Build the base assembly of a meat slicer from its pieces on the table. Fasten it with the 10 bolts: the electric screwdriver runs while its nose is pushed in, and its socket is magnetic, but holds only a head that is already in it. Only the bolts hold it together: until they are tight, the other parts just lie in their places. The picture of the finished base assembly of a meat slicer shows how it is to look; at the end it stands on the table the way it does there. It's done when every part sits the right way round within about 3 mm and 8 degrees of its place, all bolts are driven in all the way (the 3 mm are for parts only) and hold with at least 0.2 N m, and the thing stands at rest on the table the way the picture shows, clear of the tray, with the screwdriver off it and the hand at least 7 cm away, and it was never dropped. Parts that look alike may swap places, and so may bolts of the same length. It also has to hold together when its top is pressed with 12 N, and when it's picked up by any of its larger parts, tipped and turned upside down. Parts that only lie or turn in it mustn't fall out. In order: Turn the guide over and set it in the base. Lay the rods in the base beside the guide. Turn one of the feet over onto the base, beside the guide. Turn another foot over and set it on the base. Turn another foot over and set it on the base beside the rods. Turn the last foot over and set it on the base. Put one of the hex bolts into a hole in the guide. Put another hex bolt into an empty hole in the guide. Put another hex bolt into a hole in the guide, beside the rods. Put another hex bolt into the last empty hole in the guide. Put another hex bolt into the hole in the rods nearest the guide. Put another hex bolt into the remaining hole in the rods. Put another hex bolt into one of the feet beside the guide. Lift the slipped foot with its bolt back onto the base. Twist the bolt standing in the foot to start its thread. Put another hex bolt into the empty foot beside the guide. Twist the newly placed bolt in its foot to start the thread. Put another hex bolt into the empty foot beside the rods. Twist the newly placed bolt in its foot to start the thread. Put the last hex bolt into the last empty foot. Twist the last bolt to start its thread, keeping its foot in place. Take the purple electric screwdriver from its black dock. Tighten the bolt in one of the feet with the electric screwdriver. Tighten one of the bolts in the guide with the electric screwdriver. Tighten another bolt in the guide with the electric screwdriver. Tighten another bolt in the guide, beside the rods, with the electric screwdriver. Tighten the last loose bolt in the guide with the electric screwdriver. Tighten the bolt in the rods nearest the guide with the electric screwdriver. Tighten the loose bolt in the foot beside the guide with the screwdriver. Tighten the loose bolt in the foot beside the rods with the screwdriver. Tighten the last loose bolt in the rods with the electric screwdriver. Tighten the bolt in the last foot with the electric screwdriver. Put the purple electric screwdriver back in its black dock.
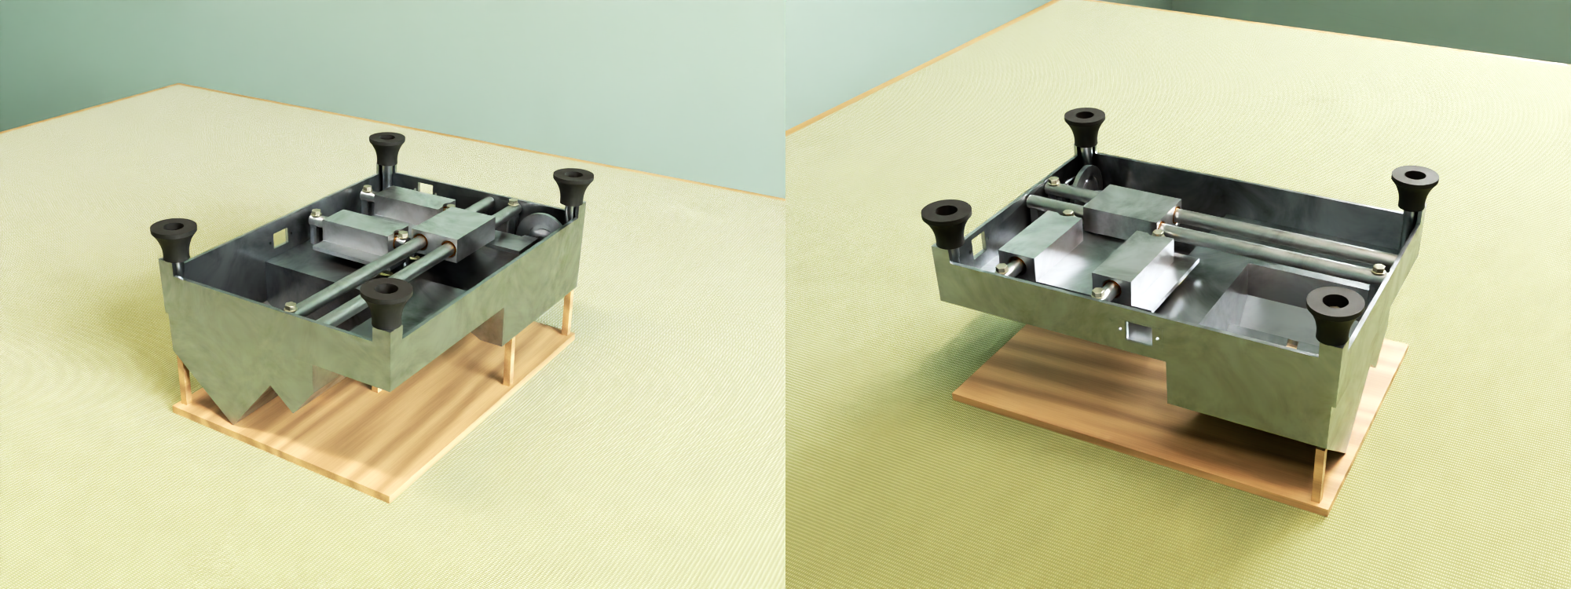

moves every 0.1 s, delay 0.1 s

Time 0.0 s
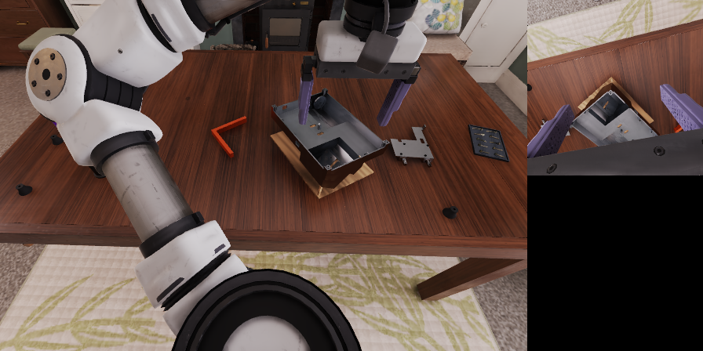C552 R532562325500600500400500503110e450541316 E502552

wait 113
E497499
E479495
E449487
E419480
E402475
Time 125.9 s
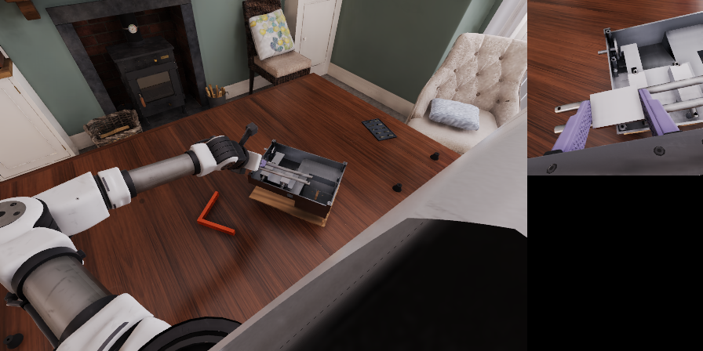C548 R498637396530572563591499458059e418578300 E465548

R547501521500502500500
R544503518e530507532
R534505514500501499500
R522506509
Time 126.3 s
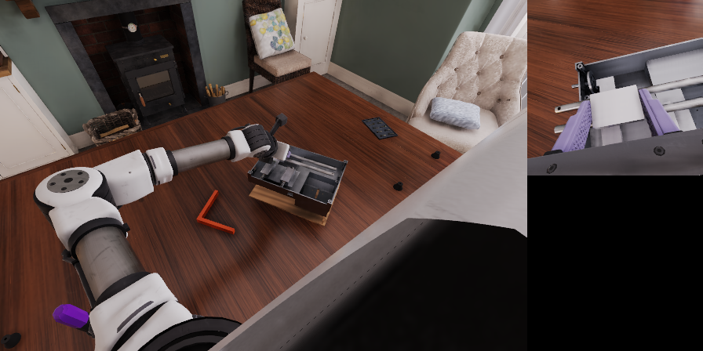C548 R519637405531572562590499456059e431579313 E465548

R511504504501501499500
R504503500
R500501499
hold
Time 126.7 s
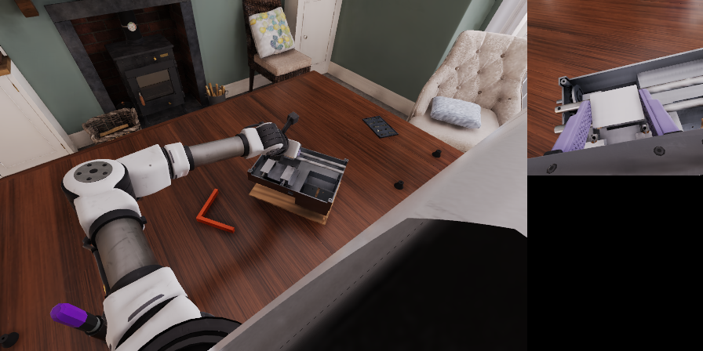C548 R522639406532572562589499455059e433581315 E465548

hold
hold
hold
hold
hold
R500499500
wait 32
R499500499
R499502499499500498500
R499505499
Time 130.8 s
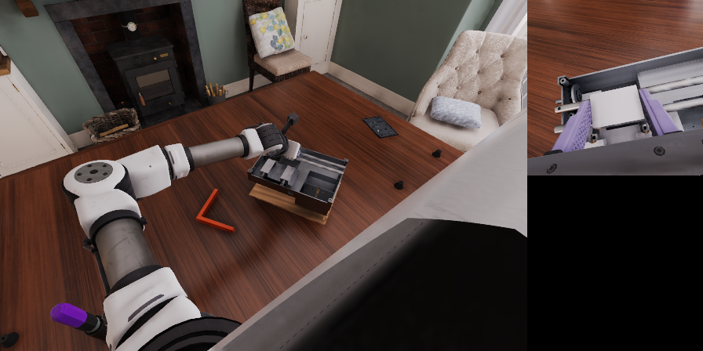C548 R522640406533572561589498455059e433582315 E465548

R498508500499500497500
R498509500
R499508500
R500506500
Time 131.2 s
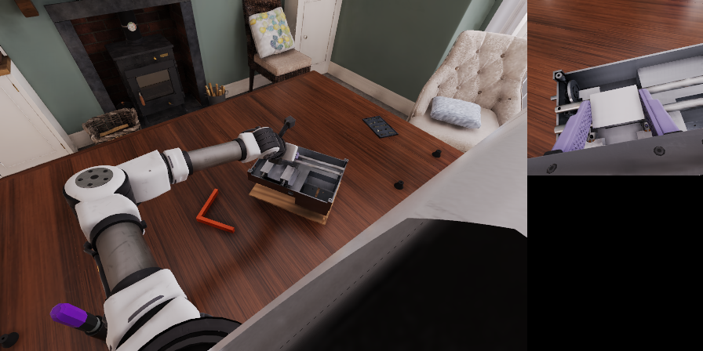C548 R521644406534572561589496455059e433585314 E465548

R499503500
R498501500
hold
R499500500501500500500
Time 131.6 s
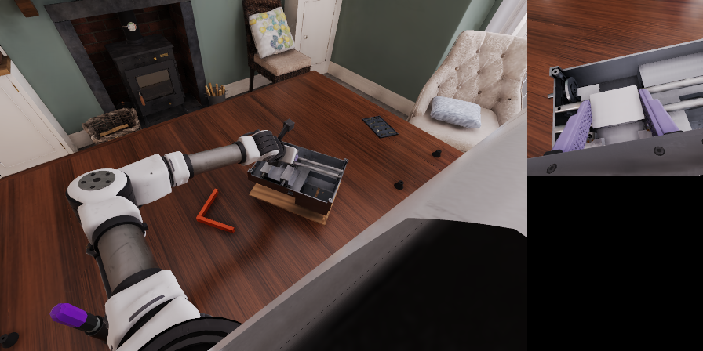C548 R521646406534572561589496455059e433586314 E465548

R499501500501500501500
R499501500501500502500
R500502500
R500502500
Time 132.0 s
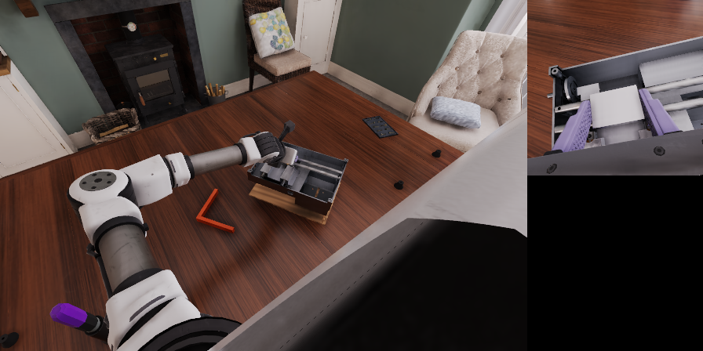C548 R521646407533572562589498455059e433587314 E465548

R500502499500500500500
R500503500
R500502500500500499500
R500502500
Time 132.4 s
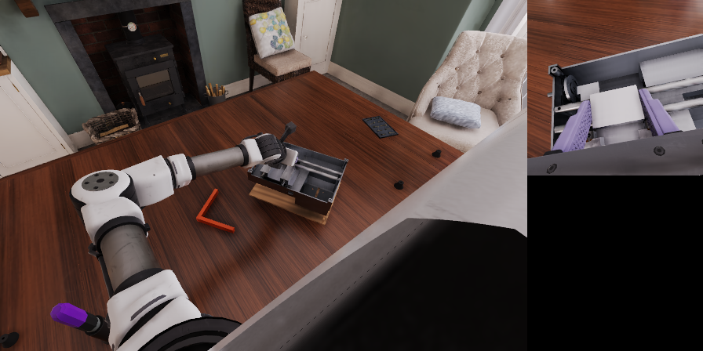C548 R521647407531571563589500455059e433587315 E465548

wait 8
R500503500499500499514
R500503500499500499509
hold
hold
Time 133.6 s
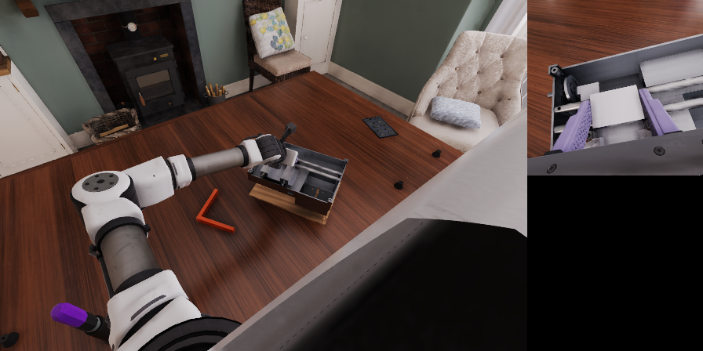C548 R521647407531571563589500455063e433588315 E465548

hold
R500498500
R500495500
R500489500
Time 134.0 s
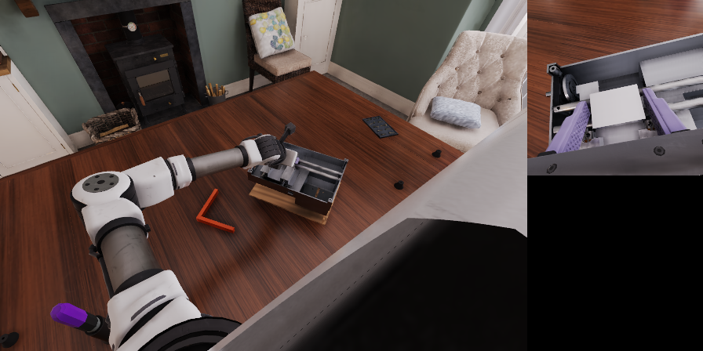C548 R521647407532571562589499455068e433587314 E465548

R500483500
R501480500e499483501
R501481500
R501485500
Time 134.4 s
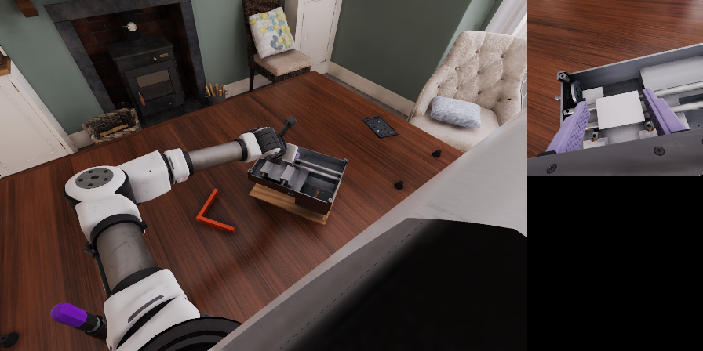C548 R521640407532571562589499455068e433581315 E465548

R500491500
R500496500
hold
hold
